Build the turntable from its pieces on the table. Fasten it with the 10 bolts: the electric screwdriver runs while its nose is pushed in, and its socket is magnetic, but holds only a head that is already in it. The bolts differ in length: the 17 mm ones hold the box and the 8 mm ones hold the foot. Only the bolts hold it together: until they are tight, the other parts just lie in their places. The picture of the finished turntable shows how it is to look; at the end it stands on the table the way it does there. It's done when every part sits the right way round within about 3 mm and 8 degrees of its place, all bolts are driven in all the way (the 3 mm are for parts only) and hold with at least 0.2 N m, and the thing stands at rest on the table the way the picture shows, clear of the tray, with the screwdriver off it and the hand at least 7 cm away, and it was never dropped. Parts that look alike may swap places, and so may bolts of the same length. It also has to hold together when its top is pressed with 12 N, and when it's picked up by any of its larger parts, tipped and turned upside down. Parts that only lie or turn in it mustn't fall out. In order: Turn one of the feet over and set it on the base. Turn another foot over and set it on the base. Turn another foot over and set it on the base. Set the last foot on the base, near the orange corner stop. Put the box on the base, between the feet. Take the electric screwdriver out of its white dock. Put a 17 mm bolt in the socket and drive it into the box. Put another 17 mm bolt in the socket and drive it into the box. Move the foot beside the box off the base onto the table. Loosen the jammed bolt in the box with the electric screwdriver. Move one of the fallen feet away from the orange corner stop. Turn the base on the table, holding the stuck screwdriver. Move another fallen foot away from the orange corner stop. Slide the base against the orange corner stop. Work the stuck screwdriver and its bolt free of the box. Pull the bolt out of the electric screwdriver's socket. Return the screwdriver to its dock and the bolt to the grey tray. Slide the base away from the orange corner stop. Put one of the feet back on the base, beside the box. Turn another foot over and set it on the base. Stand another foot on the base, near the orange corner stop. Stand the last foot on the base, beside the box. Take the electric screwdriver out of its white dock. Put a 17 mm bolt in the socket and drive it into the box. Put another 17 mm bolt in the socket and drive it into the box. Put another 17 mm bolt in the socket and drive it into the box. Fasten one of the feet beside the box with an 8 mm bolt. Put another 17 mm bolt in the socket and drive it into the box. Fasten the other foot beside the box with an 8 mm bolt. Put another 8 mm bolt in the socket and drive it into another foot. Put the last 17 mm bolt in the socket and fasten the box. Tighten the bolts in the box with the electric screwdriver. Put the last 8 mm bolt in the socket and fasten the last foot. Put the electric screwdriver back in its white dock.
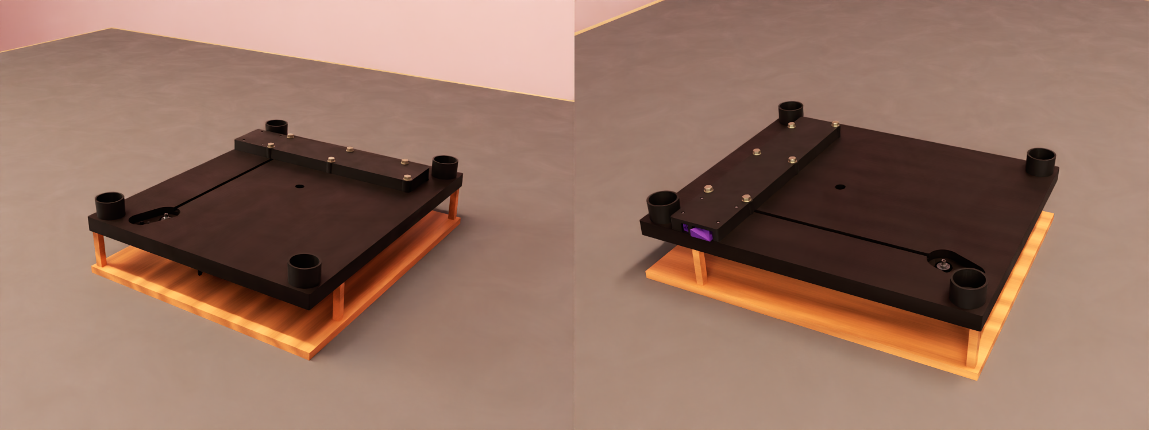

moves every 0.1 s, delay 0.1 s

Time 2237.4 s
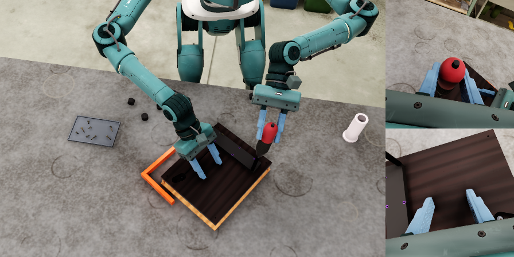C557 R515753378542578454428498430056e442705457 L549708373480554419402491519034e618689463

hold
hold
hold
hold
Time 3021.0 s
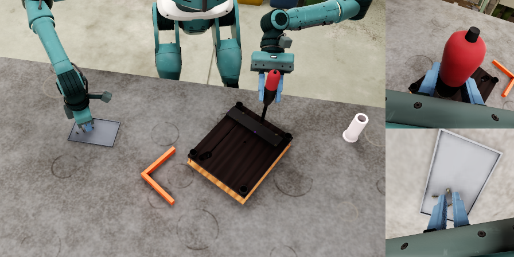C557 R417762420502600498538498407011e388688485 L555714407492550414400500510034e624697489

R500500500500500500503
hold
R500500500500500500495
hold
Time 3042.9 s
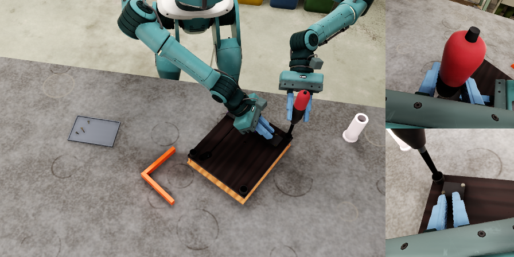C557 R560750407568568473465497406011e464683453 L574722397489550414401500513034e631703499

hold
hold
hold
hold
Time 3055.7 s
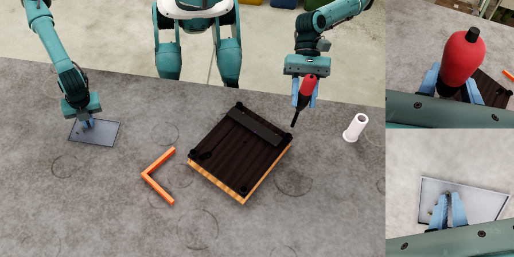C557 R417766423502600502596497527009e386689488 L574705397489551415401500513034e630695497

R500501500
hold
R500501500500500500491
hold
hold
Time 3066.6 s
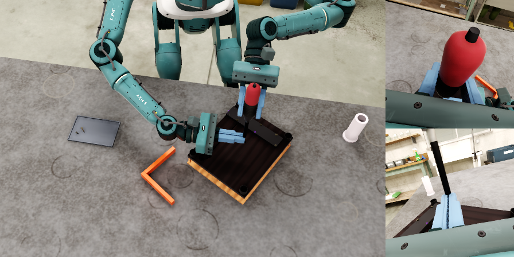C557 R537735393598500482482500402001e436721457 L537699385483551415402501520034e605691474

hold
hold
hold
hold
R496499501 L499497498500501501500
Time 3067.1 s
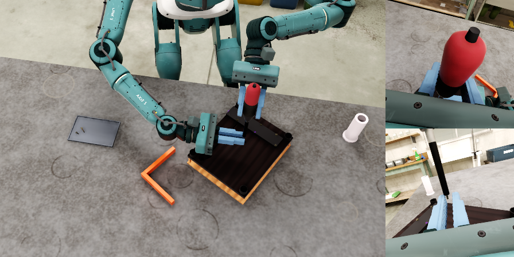C557 R537735393598500482482500402011e436721457 L537700385483551416402501520034e605690474

R486499502 L499489493500503501500
R478502499502501505500 L499490483499507500500
R479511492504503516500 L497503471499514500500
R484515485506505523500 L497517462500519500500
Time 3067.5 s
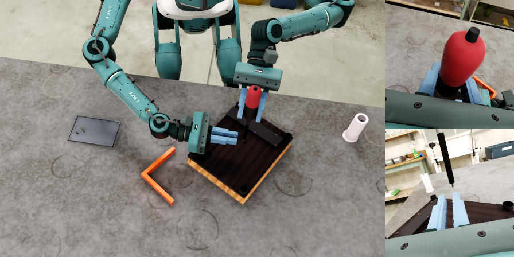C557 R530736392597511480480501402011e430715457 L535699377473552419405500531034e603691472

R489516480507506526500e508448489 L497521459500520500500
R491515479506507527500 L496520460499519500500
R493514480506507526500 L497516466498516501500
R493513482506506525500 L497514471499514501500
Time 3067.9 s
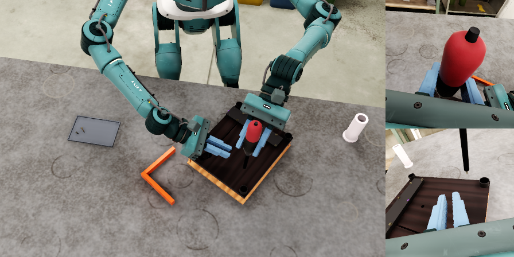C557 R526743384583549474470501405011e437695453 L533708360451551430418499557034e591697467

R497513484505505520500 L498515480499510500500
R502514486503504515500 L498516490
R508516490502502510500 L500513496499501500500
R511515494 L500508500
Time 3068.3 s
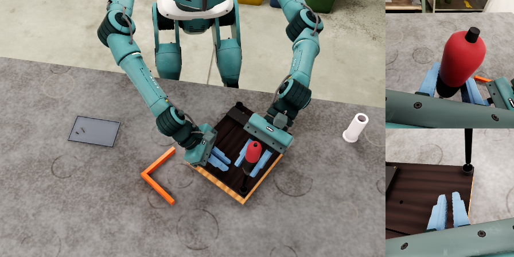C557 R527749377568569474465498406011e453691452 L533715354444550434423499564034e582700465

R509512497 L500505501
R504508499 L501504501
R501506500 L501504500
R501506500 L500504500
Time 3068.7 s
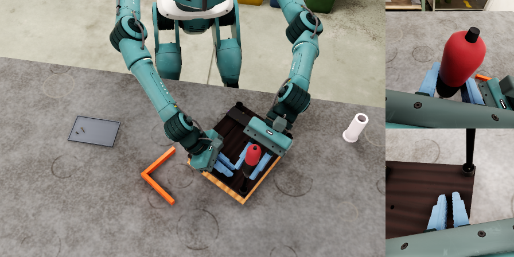C557 R529753377567569474465498406011e457695452 L533717354444550434423499564034e583702465

R501506500 L499503500
R500506501
L500500500
hold
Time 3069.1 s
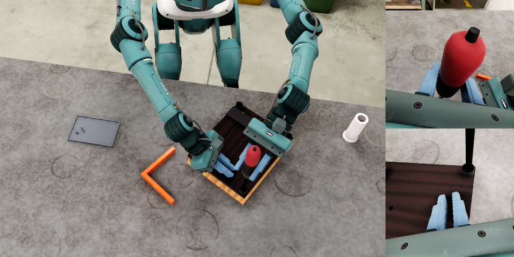C557 R529753376568569473465498406011e457695452 L533718355444550434423499564034e583702465

hold
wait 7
L501500500
L502502500
L502503499
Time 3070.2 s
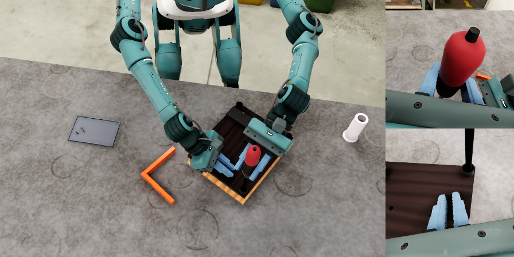C557 R529753376568569473465498406011e457695452 L533719355444550434423499564034e583703465

L501501499
L500500500
L500501500
L500503500
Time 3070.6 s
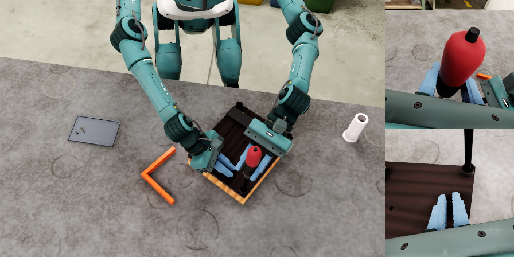C557 R529753376568569473465498406011e457695452 L533719355444550434423499564034e583703465

L500503500
hold
L501501500
L500501500
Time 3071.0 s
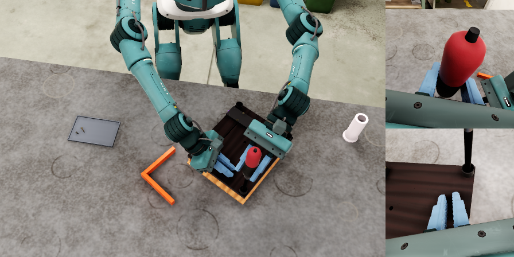C557 R529753376568569473465498406011e457695452 L533720355444550434423499564034e583703465

hold
hold
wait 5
L502500499
L502500498
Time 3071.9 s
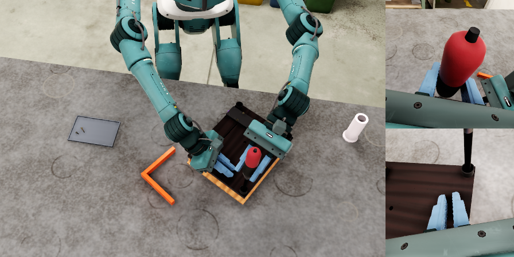C557 R529753376568569473465498406011e457695452 L534721355444550434423499564034e583703465

L502500499
hold
L501501499
L501501499
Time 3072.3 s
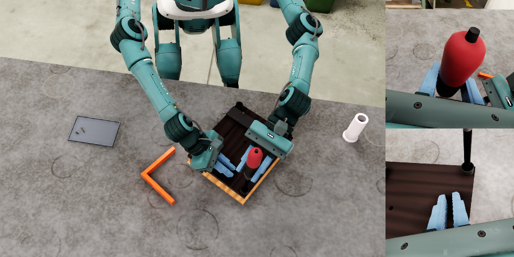C557 R529753376568569473465498406011e457695452 L534721354444550434423499564034e583703465

L500500501
L500500501
hold
L499501498
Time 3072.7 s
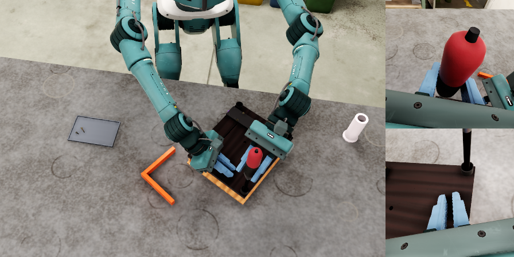C557 R529753376568569473465498406011e457695452 L534721355444550434423499564034e583704465

hold
L500501500
L501503500
L501506499
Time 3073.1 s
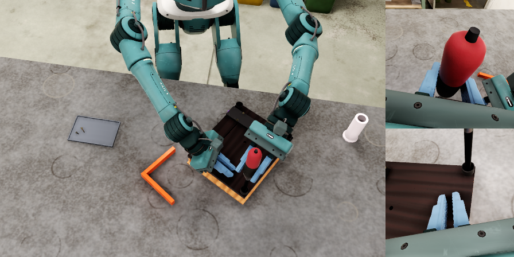C557 R529753376568569473465498406011e457695452 L534721354444550434423499564034e583704465

L500508499
L500509499
hold
hold
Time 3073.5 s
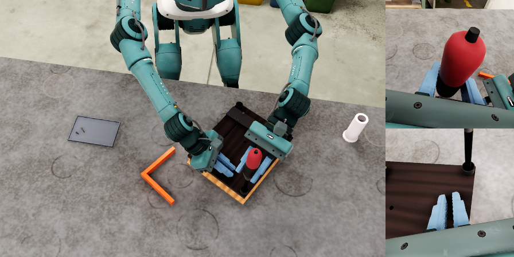C557 R529753376568569473465498406011e457695452 L534722354444550434423499564034e583704465

hold
hold
L501507499
hold
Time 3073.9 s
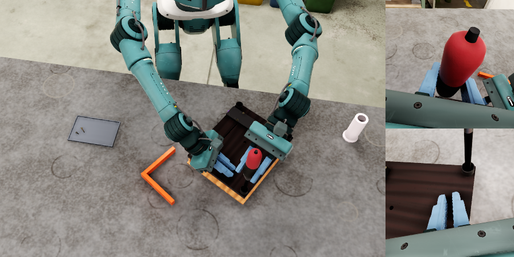C557 R529753376568569473465498406011e457695452 L534722355444550434423499564034e583704465

hold
hold
hold
hold
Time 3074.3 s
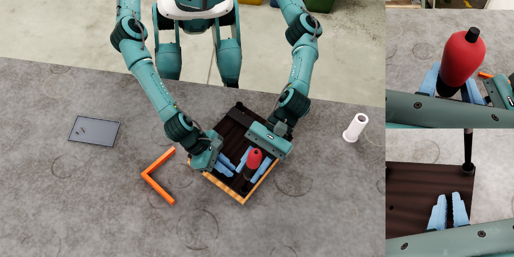C557 R529753376568569473465498406011e457695452 L534722355444550434423499564034e583704465

hold
hold
hold
hold
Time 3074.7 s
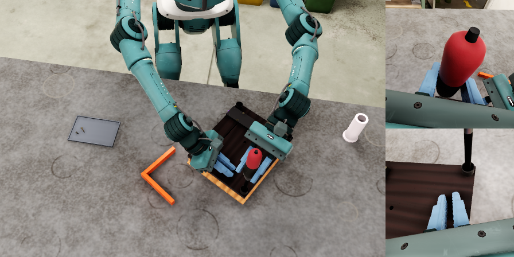C557 R529753376568569473465498406011e457695452 L534722355444550434423499564034e583704465

L500507499
hold
hold
L501507499
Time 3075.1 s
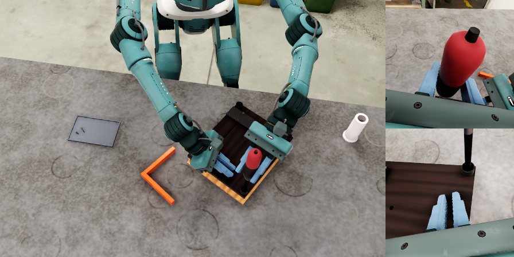C557 R529753376568569473465498406011e457695452 L534722355444550434423499564034e583704465

hold
hold
L501507499
hold
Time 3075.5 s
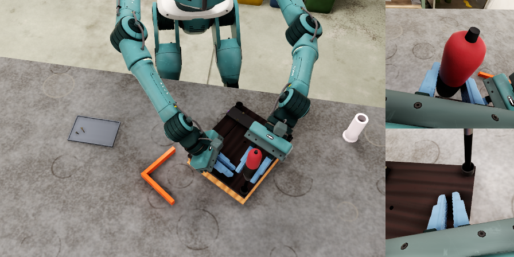C557 R529753376568569473465498406011e457695452 L534722355444550434423499564034e583705465

hold
hold
hold
L501507499
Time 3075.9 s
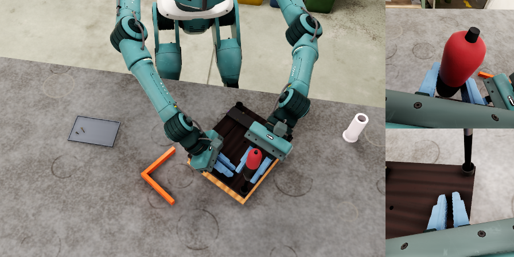C557 R529753376568569473465498406011e457695452 L534722355444550434423499564034e583705465

hold
hold
L501507499
hold
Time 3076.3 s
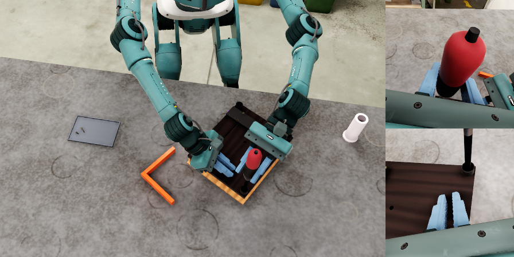C557 R529753376568569473465498406011e457695452 L534722355444550434423499564034e583705465

hold
hold
hold
L501507499
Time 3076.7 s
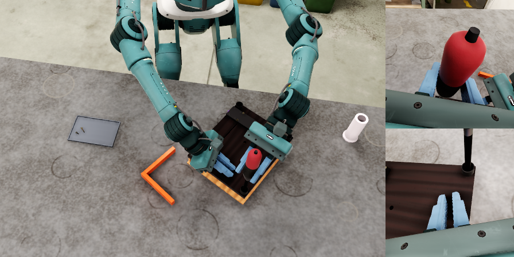C557 R529753376568569473465498406011e457695452 L534722355444550434423499564034e583705465

hold
hold
hold
hold
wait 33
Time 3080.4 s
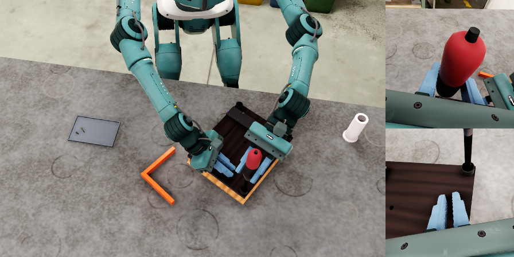C557 R529753376568569473465498406011e457695452 L534722355444550434423499564034e583705465

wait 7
L501506499
L501500499
L501492499
L501484499
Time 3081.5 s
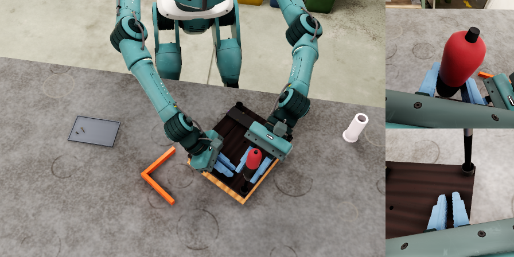C557 R529753376568569473465498406011e457695452 L534722355444550434423499564034e583704465

R499505502 L500473499
R497497503 L499471499
R493487503501501501503 L499473499
R485481505503506502503 L500475499
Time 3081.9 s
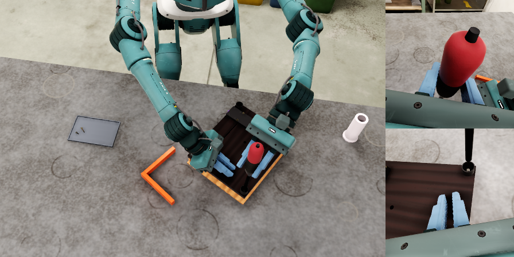C557 R528752377567569474465498406011e455692451 L534712354444550434423499564034e581697464

R476482508506511503497e473468503 L500480501
R469490509510519504500e473469506 L500490501
R465496510513525505500e478468508 L500496500
R464499512515527506500e485470510 L500500500
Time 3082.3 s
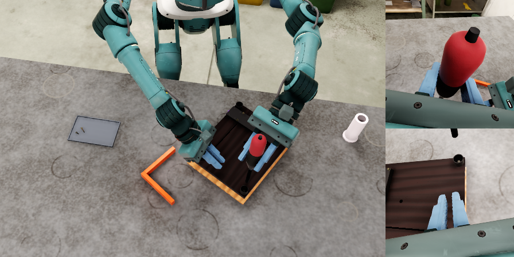C557 R519745380559574469449504414011e446682453 L534705354444550434423499564034e581694464

R464496512514528505500e489471510
R464499513515528506500e491477509
R464498512515528506500e492482508
R464498512515528506500e492488506
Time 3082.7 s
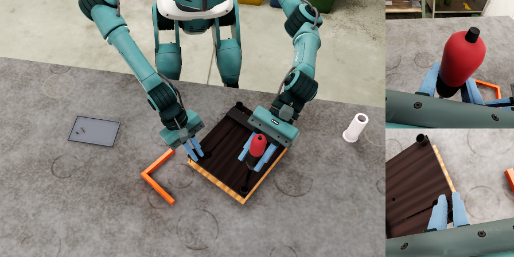C557 R502744385536587466415515449011e439668458 L534705354444550434423499564034e580694464

R464498513515529506500e490494505
R465497513515528506500e488498503
R465497514515528506500e487503501
R464497514515528506500e486506500
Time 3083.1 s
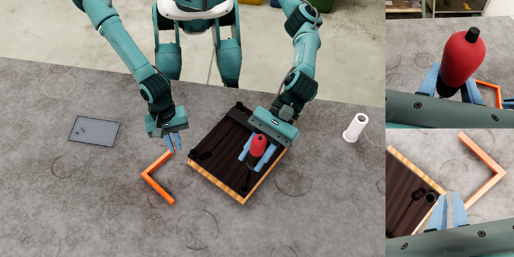C557 R489743390517595474402514487011e435666460 L534705354444550434423499564034e580694464

R465498515515528505500e485510500
R465499515514529504500e481513501
R466500515512530502500e477515502
R466501515509531500500
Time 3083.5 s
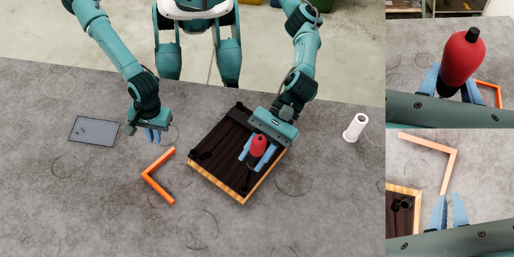C557 R474742396502600492405505532011e428670460 L534705354444550434423499564034e580694464

R467503515507531498500e472509509
R468504514505531497500
R467506513503531496500
R468506512502531495500e466510518
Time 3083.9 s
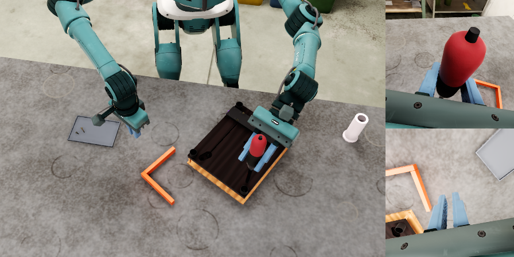C557 R457744402504600502435501576011e412674466 L534705354444550434423499564034e580694464

R469506511501531495500
R470507511501531495500
R471506511501531495500e472510522
R470506512501532495500
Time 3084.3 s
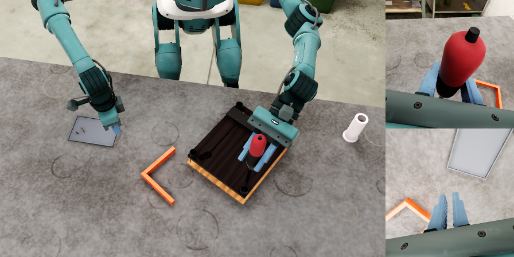C557 R443746407512599499477504597011e398678476 L534705354444550434423499564034e580694464

R469507512501532495500e473513525
R469507511501532495500
R468507511501531495500
R469507511501531495500e479516527
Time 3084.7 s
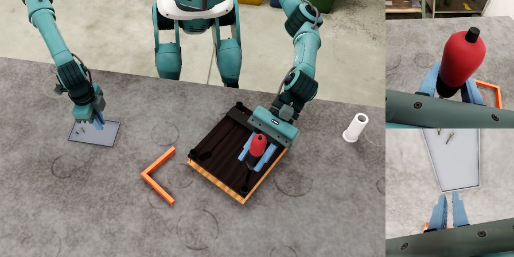C557 R429749412518598493526502597011e387683487 L534705354444550434423499564034e580694464

R470507511501530495500
R474513509501525496500
R481517507501518497500
R489520504501511498500
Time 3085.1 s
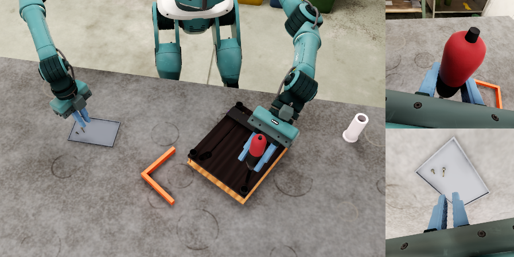C557 R416754416521597486562498578011e381689496 L534705354444550434423499564034e580694464

R495520501
R499513500
R500504500
hold
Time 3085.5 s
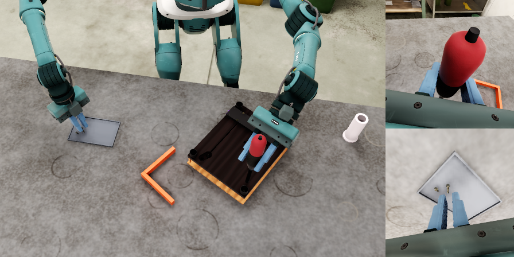C557 R414761417521597485567497574011e381690496 L534705354444550434423499564034e580694464

hold
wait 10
R500502500
R500506499
R501508499
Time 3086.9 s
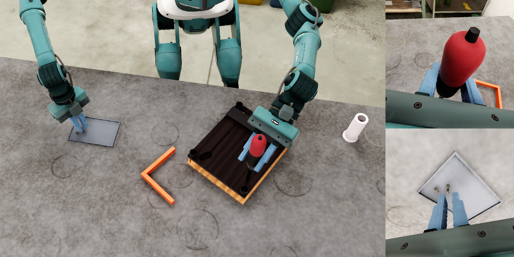C557 R414761417521597485567497574011e381691496 L534705354444550434423499564034e580694464

R501508499
R500506500
R499505500
R499504500
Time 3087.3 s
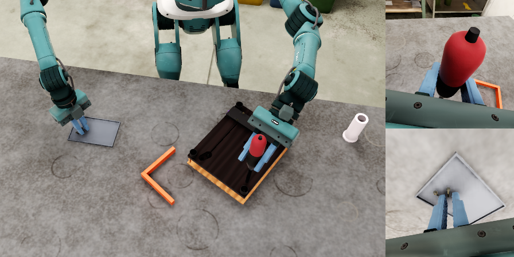C557 R414764416521597485567497574011e382691495 L534705354444550434423499564034e580694464

R500503500
hold
hold
R500502500500500500490
hold
